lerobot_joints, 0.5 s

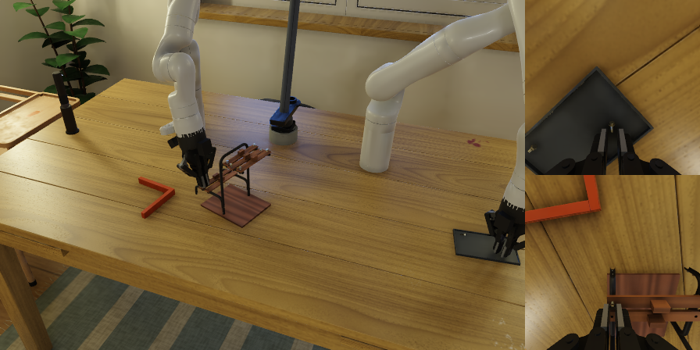R joints 43 32 23 113 -38 36 -100, 440 -84 95, 6 20 -98, -95 30 0, 6. L joints 106 -48 147 102 38 42 -123, 363 693 31, 0 0 -100, 59 81 0, 11. Camera 1344 449 814, -77 -30 -57, -36 93 -1
{"right_j1.pos": 43.4, "right_j2.pos": 31.9, "right_j3.pos": 23.3, "right_j4.pos": 112.7, "right_j5.pos": -38.4, "right_j6.pos": 35.5, "right_j7.pos": -100.4, "right_grip.pos": 7, "left_j1.pos": 106.1, "left_j2.pos": -48.0, "left_j3.pos": 146.8, "left_j4.pos": 101.6, "left_j5.pos": 37.5, "left_j6.pos": 42.1, "left_j7.pos": -123.5, "left_grip.pos": 13}

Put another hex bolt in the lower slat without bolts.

{"right_j1.pos": 43.1, "right_j2.pos": 32.0, "right_j3.pos": 23.0, "right_j4.pos": 112.9, "right_j5.pos": -38.7, "right_j6.pos": 35.2, "right_j7.pos": -100.1, "right_grip.pos": 0, "left_j1.pos": 106.3, "left_j2.pos": -48.3, "left_j3.pos": 147.3, "left_j4.pos": 101.7, "left_j5.pos": 37.6, "left_j6.pos": 41.5, "left_j7.pos": -124.3, "left_grip.pos": 13}
